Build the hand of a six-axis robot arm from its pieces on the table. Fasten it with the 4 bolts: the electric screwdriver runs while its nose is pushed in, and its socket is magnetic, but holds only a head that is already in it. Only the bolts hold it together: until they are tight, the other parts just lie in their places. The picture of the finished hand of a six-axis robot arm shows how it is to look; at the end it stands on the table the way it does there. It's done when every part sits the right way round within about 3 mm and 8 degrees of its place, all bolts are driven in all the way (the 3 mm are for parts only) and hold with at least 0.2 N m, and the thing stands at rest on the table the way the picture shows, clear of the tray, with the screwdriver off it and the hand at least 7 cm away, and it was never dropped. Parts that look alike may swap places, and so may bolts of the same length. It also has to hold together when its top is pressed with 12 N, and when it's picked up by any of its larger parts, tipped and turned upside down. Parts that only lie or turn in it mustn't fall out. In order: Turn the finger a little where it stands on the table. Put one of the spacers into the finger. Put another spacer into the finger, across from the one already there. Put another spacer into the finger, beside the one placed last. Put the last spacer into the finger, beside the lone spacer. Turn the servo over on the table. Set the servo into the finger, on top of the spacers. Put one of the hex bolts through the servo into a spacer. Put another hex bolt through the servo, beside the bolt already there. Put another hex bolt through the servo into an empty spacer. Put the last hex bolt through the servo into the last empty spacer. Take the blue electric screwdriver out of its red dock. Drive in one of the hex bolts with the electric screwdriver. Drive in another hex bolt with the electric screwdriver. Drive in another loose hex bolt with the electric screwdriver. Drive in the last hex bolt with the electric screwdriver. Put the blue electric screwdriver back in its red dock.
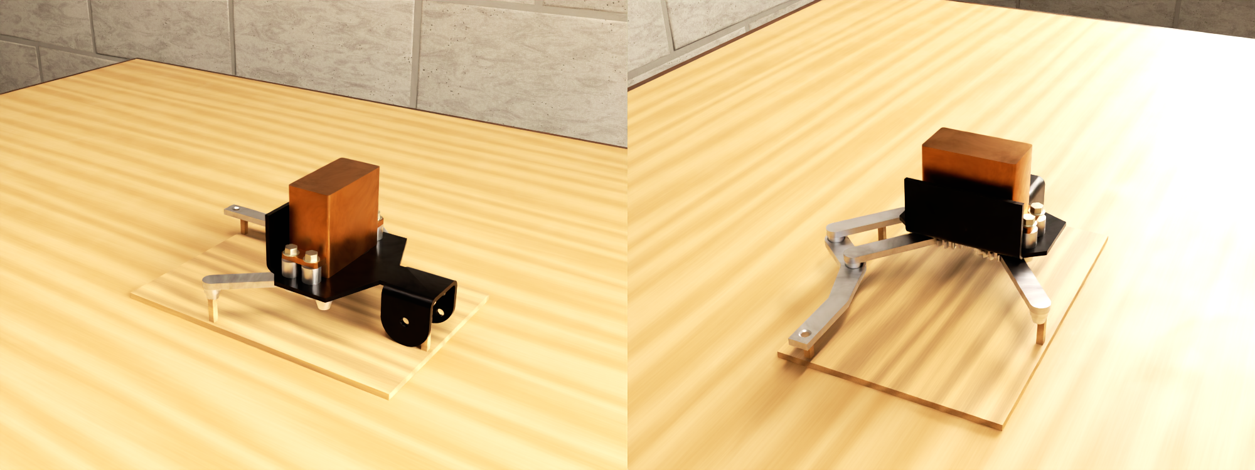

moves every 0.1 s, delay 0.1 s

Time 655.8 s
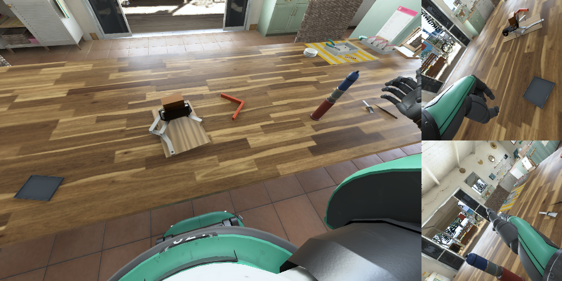C556 R656570356430501571571500570000t564595580i523581605m505584611r487578606l468569591e602580260 L331577294499600500449499414007t514469624i515437625m507456574r490460566l479461559e373540217 E486549

R480500519
R477499523
R476500523
R477500522
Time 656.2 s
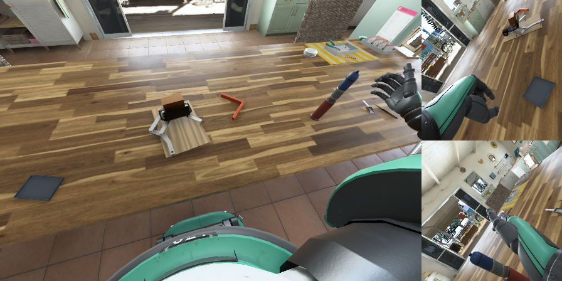C556 R649570363430501571571500570000t564596580i523581605m505584611r487578606l468569591e599583262 L331577294499600500449499414007t514469624i515437625m507456574r490460566l479461559e373540217 E486549

R477500518
R477500516
R478500513
R480500511
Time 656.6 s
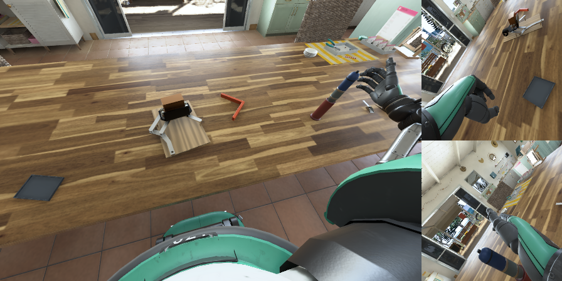C556 R640570371430501571571500570000t564596580i523581605m505584611r487578606l468569591e595585264 L331577294499600500449499414007t514469624i515437625m507456574r490460566l479461559e373540217 E486549

R480499509
R480500509i500496497m500496497r500496498l500497497
R481499508i500497499m500497499r500497499l500498499
R482499506i500494496m500494496r500494496l501495497
